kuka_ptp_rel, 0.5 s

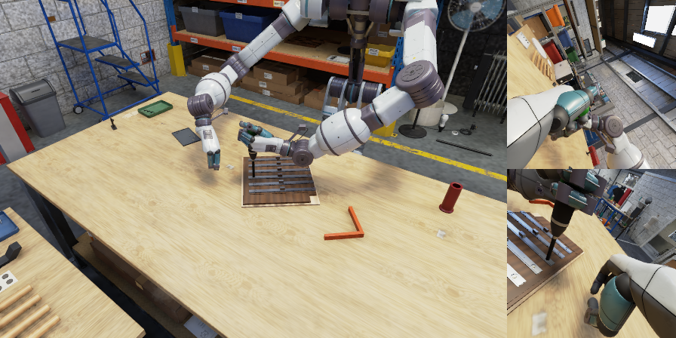R joints 43 45 -27 87 66 -60 -27, 733 -345 61, 1 0 -100, 77 64 1, 0, tips 24 43 133, 27 74 136, 8 54 93. L joints 91 15 -123 81 -100 -49 -86, 645 -251 224, -34 -91 21, -94 34 -5, 0, tips 85 -117 98, 31 -59 103, 7 -54 94. Torso joints 522. Base. Camera 1591 313 844, -70 -39 -60, -47 88 -3

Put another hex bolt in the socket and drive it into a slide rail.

L: PTP_REL {A1 0.16, A2 0.23, A3 0.10, A4 0.37, A5 0.03, A6 0.15, A7 -0.09}
